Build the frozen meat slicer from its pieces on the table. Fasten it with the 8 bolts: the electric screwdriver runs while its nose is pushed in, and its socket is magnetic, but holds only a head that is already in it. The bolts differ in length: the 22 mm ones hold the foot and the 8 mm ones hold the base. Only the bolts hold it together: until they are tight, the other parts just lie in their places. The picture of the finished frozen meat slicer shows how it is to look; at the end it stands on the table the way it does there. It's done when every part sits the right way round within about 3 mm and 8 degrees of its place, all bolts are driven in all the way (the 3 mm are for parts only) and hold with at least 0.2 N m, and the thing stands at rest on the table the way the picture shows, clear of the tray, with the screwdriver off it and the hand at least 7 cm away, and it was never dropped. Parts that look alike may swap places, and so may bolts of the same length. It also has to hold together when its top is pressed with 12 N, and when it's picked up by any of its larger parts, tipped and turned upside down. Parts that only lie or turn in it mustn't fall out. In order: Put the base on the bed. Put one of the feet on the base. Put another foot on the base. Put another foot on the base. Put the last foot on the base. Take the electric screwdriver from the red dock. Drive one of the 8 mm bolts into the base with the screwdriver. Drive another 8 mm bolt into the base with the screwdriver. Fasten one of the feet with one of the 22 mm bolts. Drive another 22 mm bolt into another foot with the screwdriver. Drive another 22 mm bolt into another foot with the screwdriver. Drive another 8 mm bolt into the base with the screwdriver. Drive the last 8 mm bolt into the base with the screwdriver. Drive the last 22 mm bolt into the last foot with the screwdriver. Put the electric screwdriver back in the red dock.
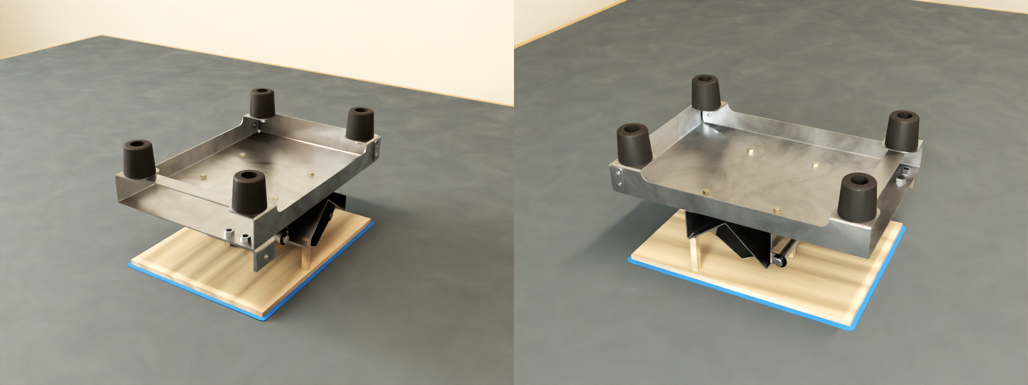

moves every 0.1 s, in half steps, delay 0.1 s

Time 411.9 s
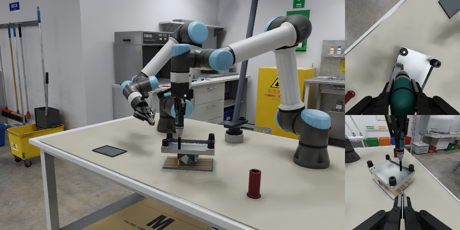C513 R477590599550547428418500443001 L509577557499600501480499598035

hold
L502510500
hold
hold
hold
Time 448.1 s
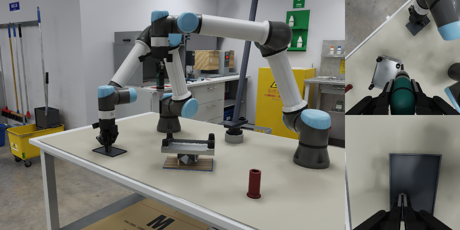C513 R424624597500600500557500582001 L487542589500600501480499598035

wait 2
R500500500
R500496500
R500490500502502500500
R502480500504506499500
R504472501506510499500
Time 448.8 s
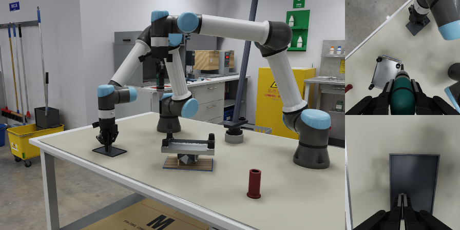C513 R424622597500600501559499581001 L487542589500600501480499598035

R508468503512518496500
R512468500517526493500
R514472500519530493500
R516474502521532495500
R518476501521532495500
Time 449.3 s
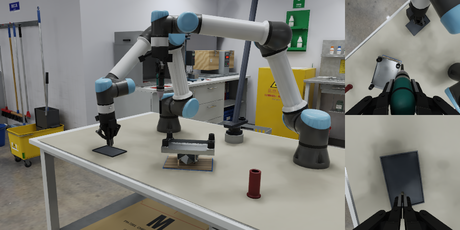C513 R428614598506599515576486563001 L487542589500600501480499598035

R520476499521532493500
R520476499521532493500
R522478499521532493500
R524480501519532493500
R526480500521532493500
